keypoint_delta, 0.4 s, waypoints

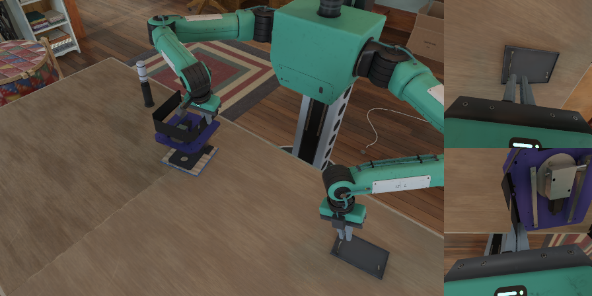R -62 690 836, 12 97 22, -88 0 47, 0. L 343 822 464, 28 94 -18, 79 -33 -51, 9. Base. Camera 883, -1 70 71, 100 2 0

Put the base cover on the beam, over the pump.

R500520500496500502504500498 L500500500502498498495501503 B500500500
